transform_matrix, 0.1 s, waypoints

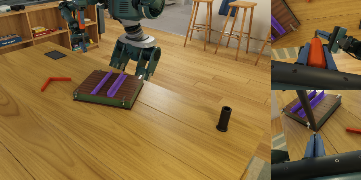R 356 -63 135, 30 81 -51, 94 -34 0, 2. L 364 -51 318, 0 -1 -100, -34 -94 1, 30. Base. Camera 1159 1033 661, -65 -55 -52, -65 76 0
right matrix: 0.175 0.939 0.296 0.356 0.480 -0.343 0.807 -0.063 0.860 0.001 -0.511 0.135; gripper: 0.002
left matrix: 0.942 -0.337 0.000 0.364 -0.337 -0.942 -0.006 -0.051 0.002 0.005 -1.000 0.318; gripper: 0.030
base: 0.000 0.000 0.000

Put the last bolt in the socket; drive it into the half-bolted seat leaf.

right matrix: 0.175 0.939 0.295 0.355 0.481 -0.343 0.807 -0.063 0.859 0.001 -0.511 0.136; gripper: 0.000
left matrix: 0.942 -0.337 0.000 0.360 -0.337 -0.942 -0.005 -0.049 0.002 0.005 -1.000 0.308; gripper: 0.001
base: 0.000 -0.001 0.000
